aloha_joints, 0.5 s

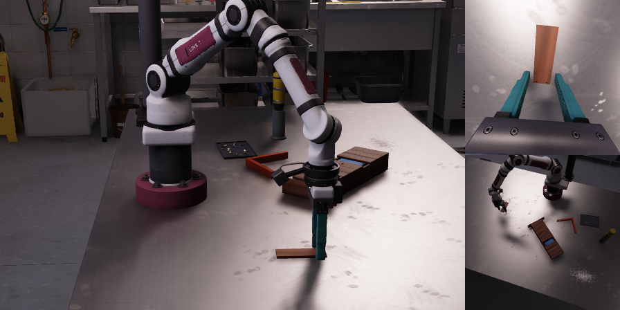R joints 49 51 89 -12 45 -59, 295 -344 14, 0 0 -100, 3 100 0, 46. Camera 49 -1636 621, 6 95 -30, 100 -6 -1
[0.863, 0.893, 1.562, -0.205, 0.793, -1.036, 0.58]

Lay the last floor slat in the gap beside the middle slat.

[0.863, 0.893, 1.562, -0.205, 0.793, -1.036, 0.47]
